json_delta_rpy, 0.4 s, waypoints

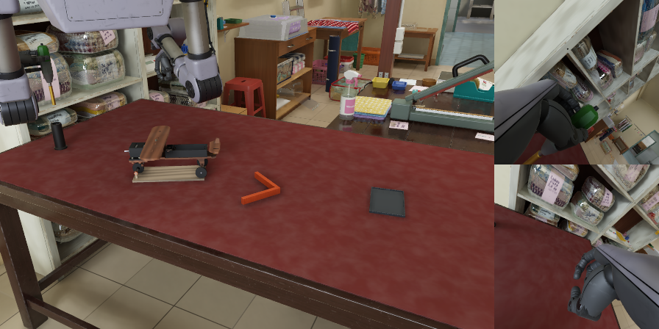R 451 -298 1002, 0 0 -100, 100 0 0, 5, tips 16 32 108, 22 60 110, 5 44 74, -11 40 66, -27 38 60. L 592 89 1110, 26 -97 -4, -96 -25 -7, 27, tips 15 -25 124, 22 -67 125, 5 -67 125, -13 -66 122, -31 -62 110. Base. Camera -1048 275 1391, 77 -48 -43, -53 -85 -1

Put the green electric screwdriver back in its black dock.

{"right": {"position": {"x": -0.4, "y": -0.9, "z": 0.2}, "rotation": {"roll": 0.1, "pitch": -0.1, "yaw": 0.0}, "thumb": {"thumb_x": 0.0, "thumb_y": -0.4, "thumb_z": 0.0}, "index": {"index_x": 0.3, "index_y": 0.0, "index_z": 0.0}, "middle": {"middle_x": 0.0, "middle_y": 0.0, "middle_z": -0.3}, "ring": {"ring_x": -0.1, "ring_y": -0.2, "ring_z": -0.3}, "little": {"little_x": 0.0, "little_y": 0.0, "little_z": 0.1}}, "left": {"position": {"x": -0.5, "y": -1.3, "z": 0.3}, "rotation": {"roll": -0.1, "pitch": 0.0, "yaw": 0.1}, "grip": 0.13, "thumb": {"thumb_x": 5.2, "thumb_y": -31.9, "thumb_z": -12.0}, "index": {"index_x": -1.0, "index_y": 18.9, "index_z": -6.0}, "middle": {"middle_x": 0.0, "middle_y": 9.5, "middle_z": -3.4}, "ring": {"ring_x": -2.0, "ring_y": 2.8, "ring_z": -0.9}, "little": {"little_x": -1.0, "little_y": 0.2, "little_z": 0.0}}, "base": {"forward": 4.0, "left": 2.4, "turn_left": 0.6}}
